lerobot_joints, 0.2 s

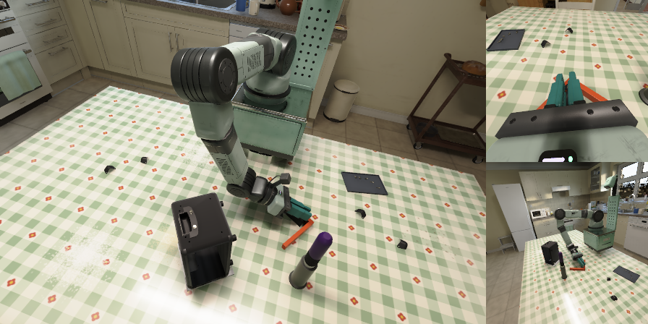R joints 12 75 15 121 86 51 -27, 298 194 44, -9 92 -37, 97 17 19, 11. Camera 764 76 651, -70 -14 -70, -28 95 9
{"j1.pos": 12.4, "j2.pos": 75.1, "j3.pos": 14.8, "j4.pos": 120.9, "j5.pos": 85.8, "j6.pos": 51.5, "j7.pos": -26.8, "grip.pos": 12}

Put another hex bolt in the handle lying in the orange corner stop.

{"j1.pos": 13.1, "j2.pos": 72.7, "j3.pos": 14.8, "j4.pos": 122.9, "j5.pos": 85.3, "j6.pos": 51.7, "j7.pos": -26.3, "grip.pos": 12}
